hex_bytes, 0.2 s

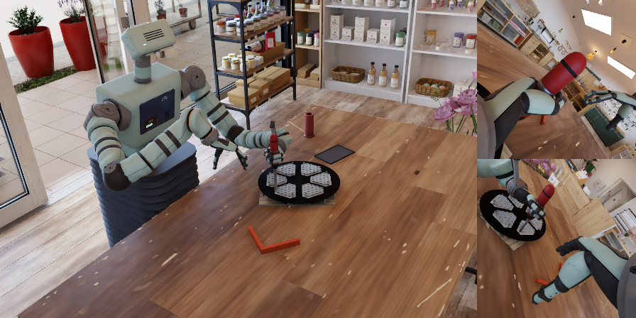R -83 790 1396, 1 100 0, 100 -1 -3, 81, tips 13 -11 103, 18 87 105, 3 89 105. L 28 825 1491, -78 -7 -62, -61 -8 79, 0, tips 29 -53 86, 17 -30 59, 5 -30 58. Base. Camera 1007, -3 48 88, 100 7 0

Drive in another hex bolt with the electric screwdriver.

800800800800800800000800800800800800800800800800800800800800800800FFF8008008008008008007FC8027F2800800800
